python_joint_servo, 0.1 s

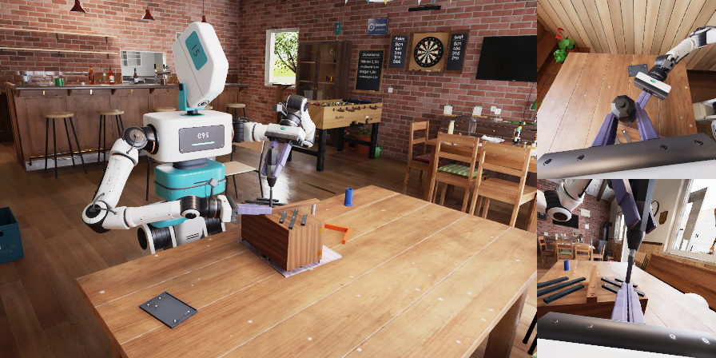R joints 33 38 -48 110 -92 23 -38, 507 32 985, 42 90 -11, 91 -42 0, 1. L joints 89 31 -59 90 -82 87 166, 514 32 1119, 15 -55 -82, -97 -26 0, 34. Torso joints 346. Base. Camera 1385 -744 1457, -72 63 -30, 65 76 4
right.servo_j([0.578, 0.667, -0.837, 1.916, -1.598, 0.406, -0.656])
right.gripper.move(0.001)
left.servo_j([1.559, 0.538, -1.027, 1.573, -1.425, 1.516, 2.904])
left.gripper.move(0.034)
torso.move(0.346)
base.move(0.000, 0.000, 0.000)

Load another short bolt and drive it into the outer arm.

right.servo_j([0.580, 0.667, -0.837, 1.917, -1.600, 0.406, -0.652])
right.gripper.move(0.012)
left.servo_j([1.562, 0.535, -1.029, 1.570, -1.424, 1.522, 2.905])
left.gripper.move(0.024)
